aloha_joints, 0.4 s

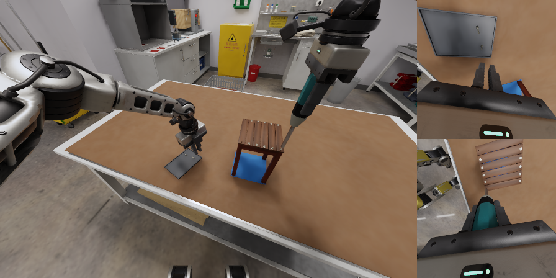R joints 124 50 -102 103 -66 100 -21, 408 -225 357, -1 0 -100, 96 -27 -1, 34. L joints 97 11 -129 71 -63 50 90, 519 47 73, 3 -16 -99, 66 -74 14, 11. Torso joints 408. Base. Head 0 44. Camera 122 0 525, 72 0 -70, 0 -100 0
[1.696, 0.193, -2.246, 1.244, -1.091, 0.867, 1.563, 0.10, 2.160, 0.877, -1.777, 1.803, -1.146, 1.737, -0.371, 0.31, 0.408, 0.000, 0.000, 0.000, -0.001, 0.770]

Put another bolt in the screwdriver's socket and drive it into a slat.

[1.623, 0.119, -2.243, 1.121, -1.186, 0.998, 1.689, 0.10, 2.176, 0.874, -1.787, 1.803, -1.138, 1.735, -0.372, 0.01, 0.408, 0.000, 0.000, 0.000, -0.001, 0.769]
